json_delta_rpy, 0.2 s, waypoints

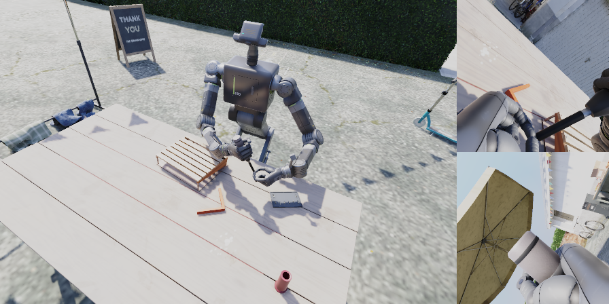R 488 216 316, -42 75 50, 90 41 14, 0, tips 36 64 102, 19 35 72, 5 34 73, -8 29 68, -21 28 68. L 480 230 131, -8 -99 -13, -97 4 23, 0, tips 17 -42 106, 19 -54 107, 7 -45 63, -10 -43 56, -22 -42 51. Base. Camera 1292 431 948, -70 -29 -65, -42 90 5

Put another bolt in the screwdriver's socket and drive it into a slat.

{"right": {"position": {"x": -1.0, "y": 1.2, "z": -2.1}, "rotation": {"roll": 0.5, "pitch": 0.2, "yaw": 0.0}, "thumb": {"thumb_x": -2.4, "thumb_y": 9.9, "thumb_z": -6.4}, "index": {"index_x": 1.9, "index_y": 10.0, "index_z": -17.5}, "middle": {"middle_x": 0.4, "middle_y": 7.0, "middle_z": -20.1}, "ring": {"ring_x": -1.4, "ring_y": 14.1, "ring_z": -18.8}, "little": {"little_x": -0.2, "little_y": 10.9, "little_z": -20.0}}, "left": {"position": {"x": -0.6, "y": -0.4, "z": 1.6}, "rotation": {"roll": -0.1, "pitch": -0.2, "yaw": 0.0}, "thumb": {"thumb_x": 2.7, "thumb_y": -13.5, "thumb_z": -8.4}, "index": {"index_x": 3.2, "index_y": 14.1, "index_z": -10.0}, "middle": {"middle_x": 0.0, "middle_y": 0.0, "middle_z": -0.1}, "ring": {"ring_x": -0.1, "ring_y": -0.1, "ring_z": -0.1}, "little": {"little_x": 0.3, "little_y": 0.0, "little_z": -0.1}}, "base": {"forward": 0.1, "left": 0.0, "turn_left": 0.0}}
